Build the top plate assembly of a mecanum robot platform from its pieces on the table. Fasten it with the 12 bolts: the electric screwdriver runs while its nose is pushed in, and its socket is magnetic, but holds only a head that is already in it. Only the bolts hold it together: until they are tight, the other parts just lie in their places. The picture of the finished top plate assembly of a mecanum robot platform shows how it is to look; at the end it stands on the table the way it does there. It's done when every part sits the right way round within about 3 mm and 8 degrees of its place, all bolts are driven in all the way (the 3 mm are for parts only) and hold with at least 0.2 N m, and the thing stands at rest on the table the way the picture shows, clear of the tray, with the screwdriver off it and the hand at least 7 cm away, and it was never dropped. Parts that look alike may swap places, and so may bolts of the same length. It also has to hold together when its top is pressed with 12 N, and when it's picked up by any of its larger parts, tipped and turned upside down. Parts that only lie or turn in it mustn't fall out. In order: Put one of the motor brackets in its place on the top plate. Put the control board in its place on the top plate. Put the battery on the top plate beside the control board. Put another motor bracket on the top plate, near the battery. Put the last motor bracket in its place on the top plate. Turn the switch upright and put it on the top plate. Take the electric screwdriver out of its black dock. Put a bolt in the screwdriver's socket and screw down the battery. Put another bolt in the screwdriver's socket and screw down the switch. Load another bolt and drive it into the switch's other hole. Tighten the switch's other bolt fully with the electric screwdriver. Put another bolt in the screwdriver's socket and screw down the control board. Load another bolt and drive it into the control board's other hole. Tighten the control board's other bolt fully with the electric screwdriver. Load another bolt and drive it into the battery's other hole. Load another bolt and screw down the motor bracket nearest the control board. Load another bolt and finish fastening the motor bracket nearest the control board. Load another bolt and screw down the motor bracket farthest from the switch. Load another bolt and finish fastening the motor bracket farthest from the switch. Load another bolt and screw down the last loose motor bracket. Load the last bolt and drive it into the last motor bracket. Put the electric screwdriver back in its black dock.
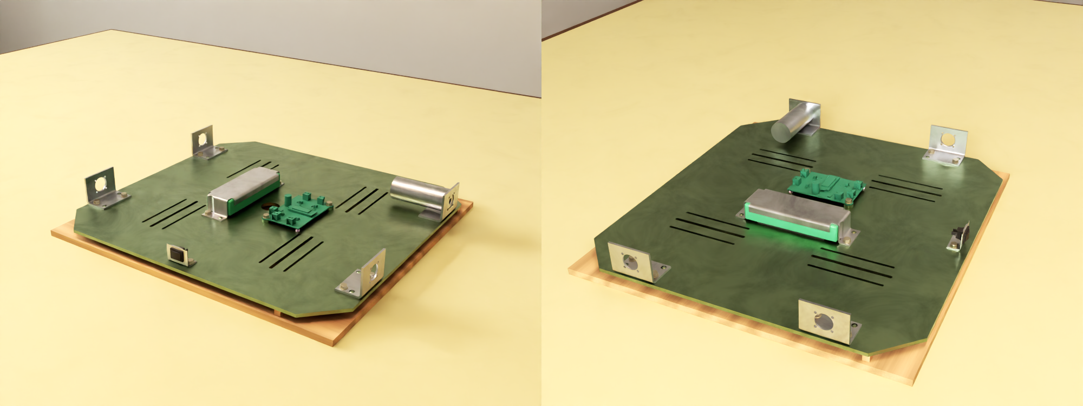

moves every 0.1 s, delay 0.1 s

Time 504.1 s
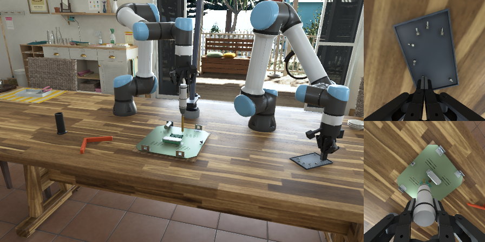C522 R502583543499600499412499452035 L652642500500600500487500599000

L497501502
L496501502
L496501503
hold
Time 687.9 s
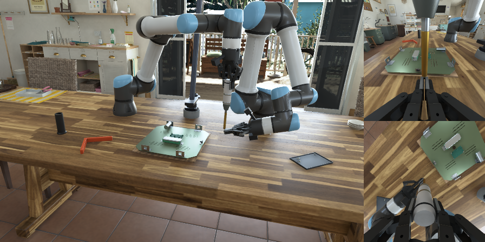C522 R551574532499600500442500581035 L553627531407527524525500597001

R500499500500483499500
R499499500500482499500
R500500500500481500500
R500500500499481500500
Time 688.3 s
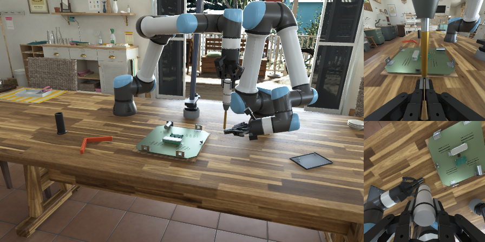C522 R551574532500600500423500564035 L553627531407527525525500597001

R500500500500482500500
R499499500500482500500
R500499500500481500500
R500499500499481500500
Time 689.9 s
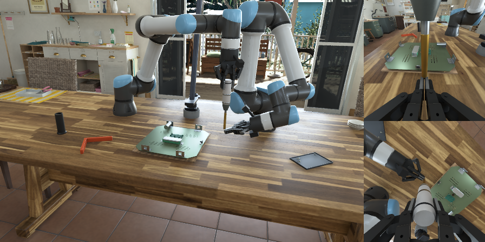C522 R550574533500600499409500458035 L553626531411539523525500597001

R499501500500494500500 L501499500499500496500
R500500500500497500500
L500499500500500499500
hold
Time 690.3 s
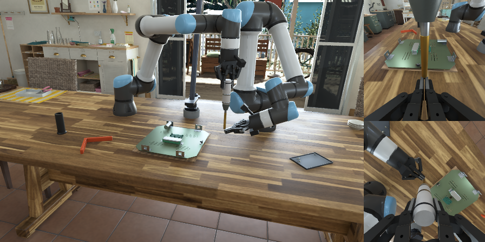C522 R550574533500600499412500453035 L554626531412543523525500597001

hold
hold
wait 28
L500500500500500500514
L500500500500500500512
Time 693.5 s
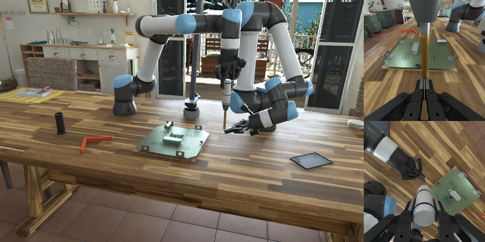C522 R550574533500600499412500453035 L554626531413543523525500597003

hold
hold
hold
hold
R500498500 L501500500
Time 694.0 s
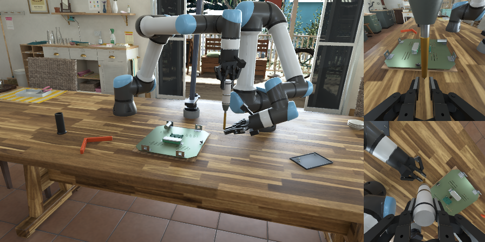C522 R550575533500600499412500453035 L554626531413543523525500597019

R500495500 L503499499
R498491500 L506498498499501500482
R488490498 L511496497497502500500
R475493496 L515495495493504499500
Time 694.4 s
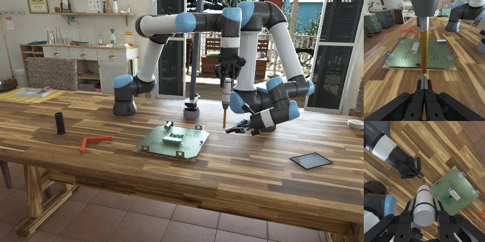C522 R549572533500600499412500453035 L555626531413543523526501597000

R463498493 L516498493489507499500
R456501492 L515501492486510499500
R453503492 L513503493485511498500
R453503493 L513502494485511498500
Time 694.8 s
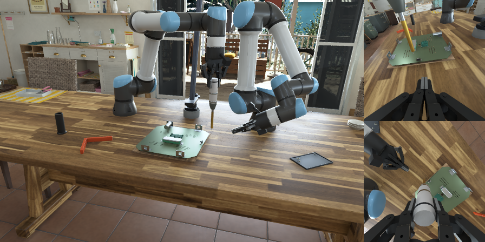C522 R532573529501600499412500453035 L562625528416549524537517591000

R452503492 L513502494485511498500
R452503491 L514502493485511498500
R451503491 L514502493485511498500
R453504492 L513501493485511498500
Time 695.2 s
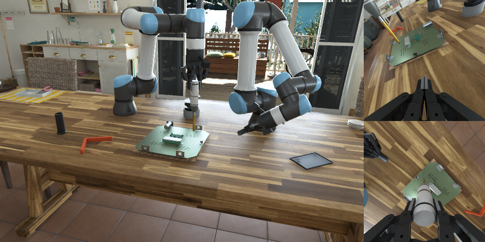C522 R511575525501600499412500453035 L568626525422557526551536578000

R453504491 L514501494485512498500
R453505491 L514501494486512498500
R453505492 L514502493486512498500
R453504493 L514502493486512498500
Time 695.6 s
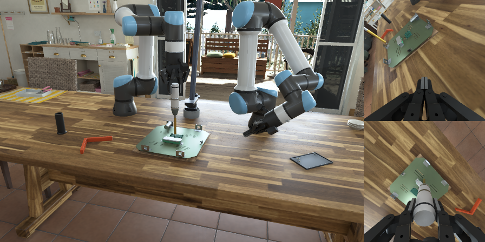C522 R491577522500600499412500453035 L574627522428565525565549558000

R453504494 L514502493487512498500
R453503493 L514502493487513497500
R458503493 L514502493487513497500
R465503493 L514502493487513497500
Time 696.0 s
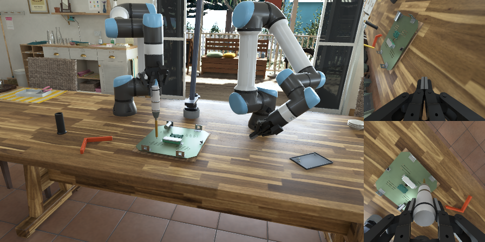C522 R470579518500600499412500453035 L581628519435572525575556534000

R475503495 L514502492487513497500
R483502496 L514501493488514497500
R491503498 L515501493488514497500
R497505500 L515502492488514497500
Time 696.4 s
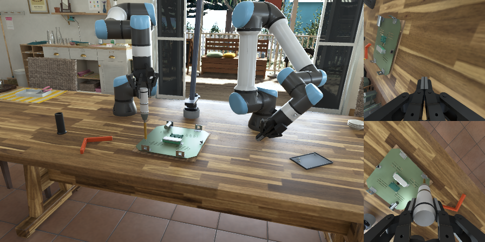C522 R460581516500600500412500453035 L588628516444580522582557504000

R500504500 L514502492488514496500
R501502500 L514502493489515496500
L515502493489515496500
R500499500 L515502492489515496500
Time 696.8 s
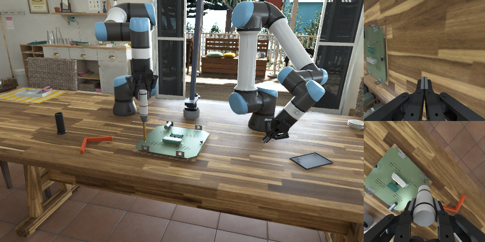C522 R460583516500600500412500453035 L594629513452585520583552479000

L515501492490515496500
L515501492490515496500
L516502492490515495500
L515502493491515495500
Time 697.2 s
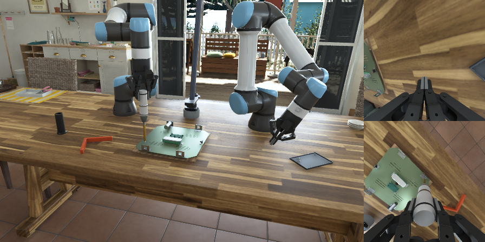C522 R460583516500600500412500453035 L600630509461591516578542453000

L515502492491516495500
L515502492491516495500
L515502493492516495500
L516502493492516494500
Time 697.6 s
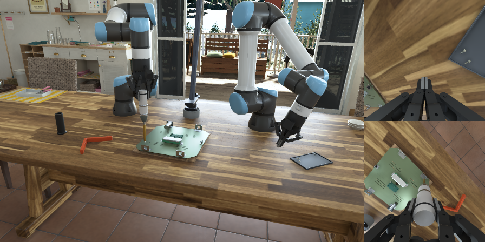C522 R460583516500600500412500453035 L607630506471595512566529431000

L516502492493516494500
L515502492493516494500
L516502492493516493500
L516502492494516493500
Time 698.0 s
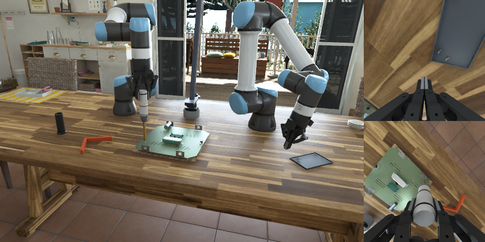C522 R460583516500600500412500453035 L614631502482598508549516414000

L517502492494517493500
L516502492494516493500
L515502492495515493500
L514502493496514493500
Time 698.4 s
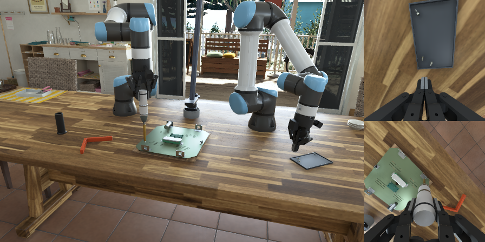C522 R460583516500600500412500453035 L621632499493600503528504404000

L511502495497511495500
L508503497498507496500
L504506498
L500507499500501499500
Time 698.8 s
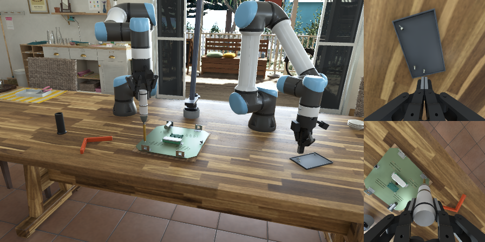C522 R460583516500600500412500453035 L625633497500600500514500401000

L500506500
L500503501
hold
L500500500
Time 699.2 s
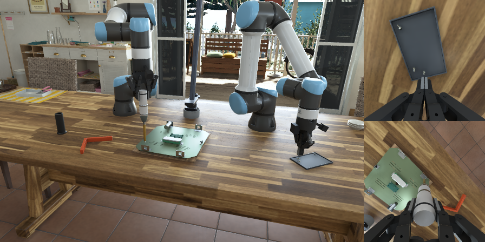C522 R460583516500600500412500453035 L625635497501600500513500401000

hold
hold
hold
hold
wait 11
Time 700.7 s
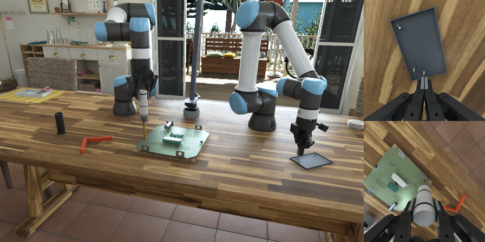C522 R460583516500600500412500453035 L625635497501600500513500401000

hold
hold
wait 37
L500501500
L500506500
